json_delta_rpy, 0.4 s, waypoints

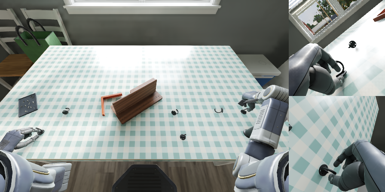R 459 -579 45, -17 -38 -91, 99 -3 -17, 8, tips 15 30 124, 16 63 125, 6 44 74, -10 40 66, -21 40 60. L 313 547 20, 57 -16 -81, -78 21 -59, 2, tips 15 -35 123, 16 -61 125, 7 -43 73, -9 -41 65, -22 -39 59. Base. Head 0 53. Camera 106 0 622, 60 0 -80, 0 -100 0

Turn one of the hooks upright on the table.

{"right": {"position": {"x": 0.0, "y": 0.2, "z": 0.1}, "grip": 0.08, "thumb": {"thumb_x": -0.1, "thumb_y": 0.4, "thumb_z": 0.0}, "index": {"index_x": -0.2, "index_y": -0.1, "index_z": 0.0}, "middle": {"middle_x": -0.1, "middle_y": 0.1, "middle_z": -0.3}, "ring": {"ring_x": 0.0, "ring_y": 0.0, "ring_z": 0.1}, "little": {"little_x": 0.1, "little_y": -0.1, "little_z": -0.6}}, "left": {"position": {"x": -23.3, "y": 6.4, "z": 4.8}, "rotation": {"roll": -0.1, "pitch": 0.1, "yaw": 0.0}, "grip": 0.11, "thumb": {"thumb_x": 0.0, "thumb_y": 9.0, "thumb_z": 2.0}, "index": {"index_x": -0.2, "index_y": -0.1, "index_z": 0.0}, "middle": {"middle_x": 0.0, "middle_y": -0.2, "middle_z": 1.0}, "ring": {"ring_x": 0.0, "ring_y": -0.1, "ring_z": 0.4}, "little": {"little_x": 0.1, "little_y": 0.3, "little_z": 0.6}}, "base": {"forward": -0.2, "left": -0.2, "turn_left": 0.0}}
